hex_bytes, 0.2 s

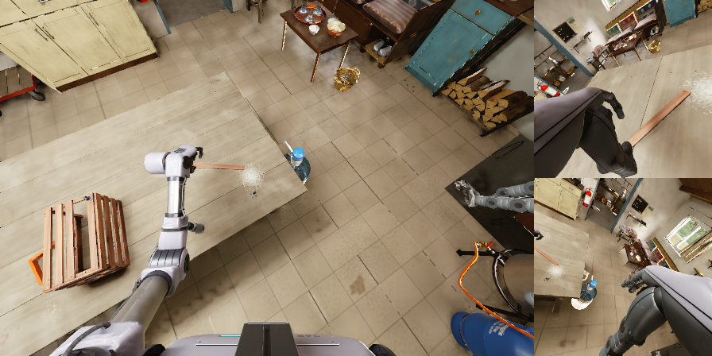R 313 240 2, 0 100 0, 0 0 100, 96, tips 15 -12 123, 26 105 124, 5 106 125, -16 106 122, -40 102 103. L -317 729 356, 1 100 -1, -20 -1 -98, 24, tips 16 -19 108, 23 -73 109, 5 -43 74, -11 -40 66, -27 -38 59. Base. Head 0 69. Camera 869, 0 93 36, 100 0 0

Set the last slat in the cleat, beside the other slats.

80080080080080080000080080080080080080080080080080080080080080080088A7069C080D7FA63FC05800800800800800800800800800800800800800800800800800800800800
